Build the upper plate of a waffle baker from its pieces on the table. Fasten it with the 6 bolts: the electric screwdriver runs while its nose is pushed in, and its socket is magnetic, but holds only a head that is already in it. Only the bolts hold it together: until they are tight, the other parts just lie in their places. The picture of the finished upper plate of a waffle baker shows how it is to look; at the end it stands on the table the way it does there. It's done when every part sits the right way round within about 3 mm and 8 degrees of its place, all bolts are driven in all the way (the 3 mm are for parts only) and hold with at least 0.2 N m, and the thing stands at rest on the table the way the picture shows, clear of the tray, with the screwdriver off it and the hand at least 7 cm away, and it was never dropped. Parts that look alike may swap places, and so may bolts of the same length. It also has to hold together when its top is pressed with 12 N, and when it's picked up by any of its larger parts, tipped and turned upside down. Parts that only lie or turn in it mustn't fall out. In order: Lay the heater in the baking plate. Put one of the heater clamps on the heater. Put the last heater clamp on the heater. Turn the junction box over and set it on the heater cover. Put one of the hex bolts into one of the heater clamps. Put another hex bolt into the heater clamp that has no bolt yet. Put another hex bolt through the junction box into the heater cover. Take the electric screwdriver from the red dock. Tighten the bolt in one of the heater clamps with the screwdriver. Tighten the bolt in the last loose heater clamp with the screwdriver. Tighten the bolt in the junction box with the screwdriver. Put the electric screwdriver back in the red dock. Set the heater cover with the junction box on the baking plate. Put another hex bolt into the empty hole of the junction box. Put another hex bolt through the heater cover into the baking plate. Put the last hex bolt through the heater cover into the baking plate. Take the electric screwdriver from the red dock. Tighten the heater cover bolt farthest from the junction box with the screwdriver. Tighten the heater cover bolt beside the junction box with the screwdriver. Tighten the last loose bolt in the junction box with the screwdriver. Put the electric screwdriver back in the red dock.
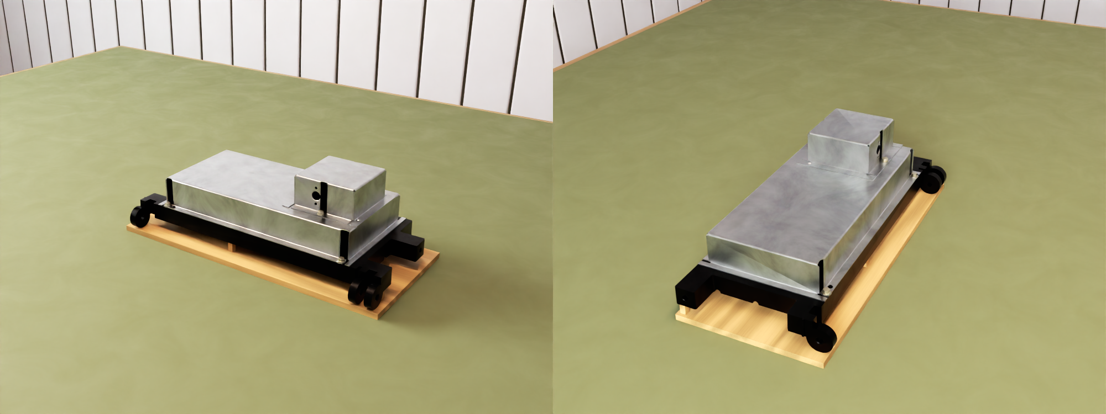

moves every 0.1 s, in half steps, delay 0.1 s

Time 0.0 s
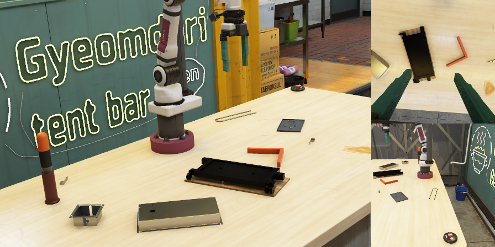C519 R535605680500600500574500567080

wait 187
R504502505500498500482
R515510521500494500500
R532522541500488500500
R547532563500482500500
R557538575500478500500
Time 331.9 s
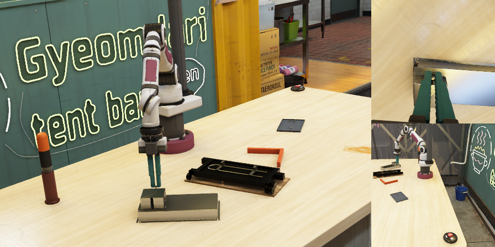C519 R466680621500599488600500493006

R498516494
R499512496
R500508497
R502504499
R502504499
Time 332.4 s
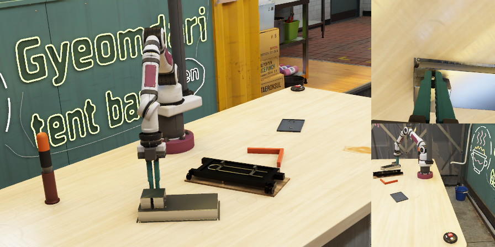C519 R466683620499599488600500493006

hold
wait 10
R500502500
R502504499
R502506499
R502506499
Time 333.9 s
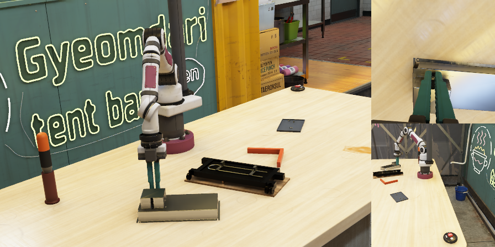C519 R466684620499599488600500493006

R500504500
hold
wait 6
R499500498
R497498497499500498500
R497498497500500500500
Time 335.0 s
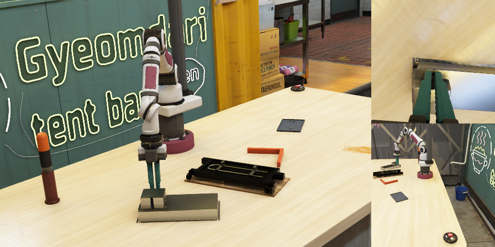C519 R466684620500599487600499493006

hold
R502500499
R500502500497500500500
R500502500500500500500
R498502501506500501500
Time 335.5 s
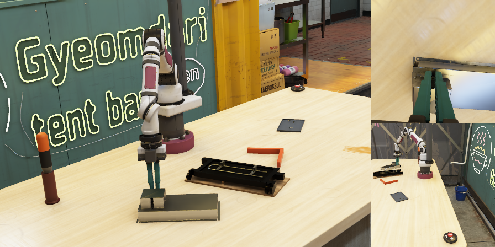C519 R466684619499599487600500493006

R500502500503500503500
R499502498498500504500
hold
R500502500499500498500
hold
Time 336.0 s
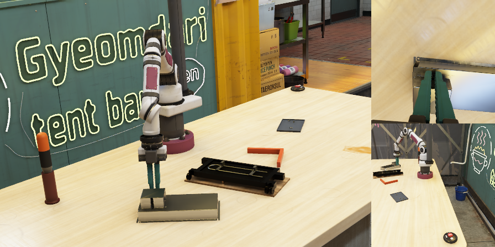C519 R466684619498599488600501493006

hold
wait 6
R501500502
R501502502
R500504500499500498500
R500504500
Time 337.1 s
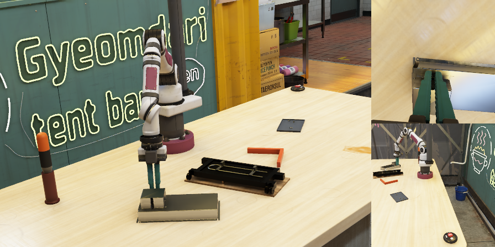C519 R466685619499599487600500493006

R500504500
hold
hold
R501504502
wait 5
R500502500501500502507
hold
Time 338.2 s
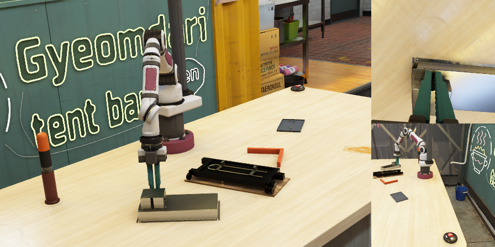C519 R466685619499599487600500493006

hold
hold
R500500500
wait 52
R500492503
R501476507
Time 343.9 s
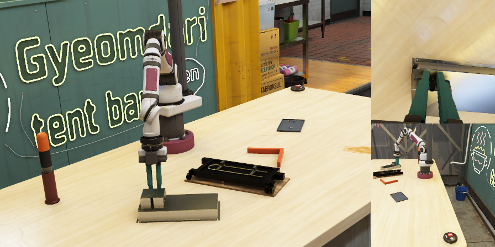C519 R466685619498599487600501493013

R493456511500508500500
R477440513503526500500
R456438516503546500500
R431452520504558502500
R408466524503564503500
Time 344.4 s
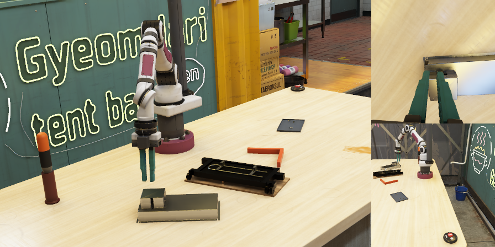C519 R457672623495599489594501466013

R398472524503566503500
R395472524501566504540
R393472524501566507540
R391472525499566508540
R394472525496566508540
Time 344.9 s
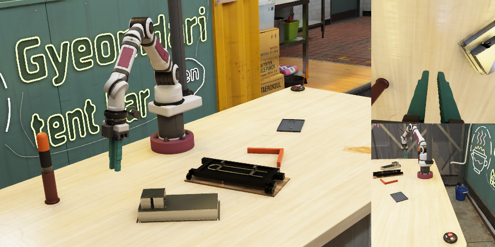C519 R430664630487599495559504419030

R395472524495566509532
R397472526495566509500
R398474527495564509500
R404482525493558511500
R416494520495546509500
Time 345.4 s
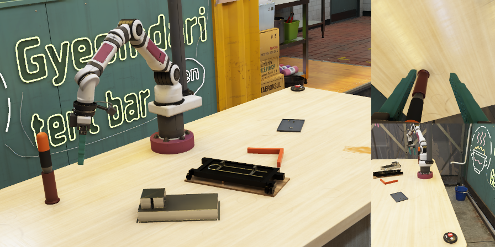C519 R404657636478598500506501400062

R438506512497526505500
R458514506
R476514502
R484510500
R490506500
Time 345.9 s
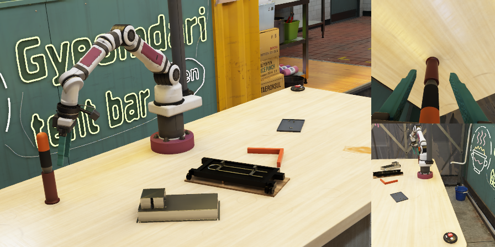C519 R394660638476597501495500400062

R494504502
hold
hold
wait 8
R494500499
R477500501
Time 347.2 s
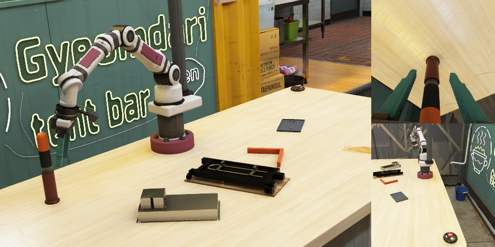C519 R393660639476597501495500400062

R461502503
R456500503
R460498502
R467498501
R476500502
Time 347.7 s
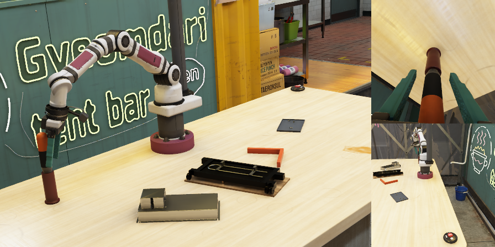C519 R384660639476597501495500400062

R483502501
R487500500
R492500499501500502500
R494500499
R494500499
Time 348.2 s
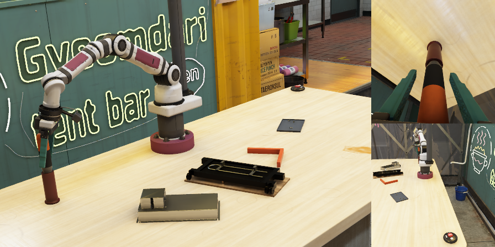C519 R380660640476597502495500400062

hold
hold
R500500500500500500460
R500500500500500500460
R500500500500500500460
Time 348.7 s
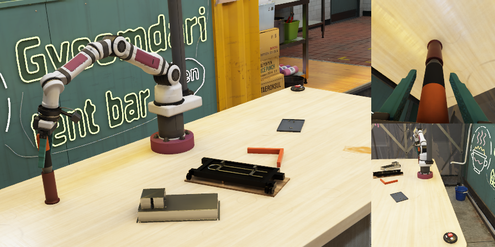C519 R380660640476597502495500400051

R500500500500500500460
R500500503500500500490
R500500503500500500490
R500500503502500499490
hold
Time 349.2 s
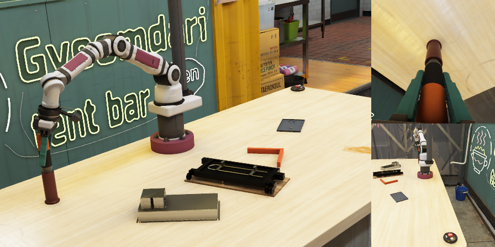C519 R380660639476597501495499400034

hold
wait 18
R500494503
R500474503
R498448504
R498422501
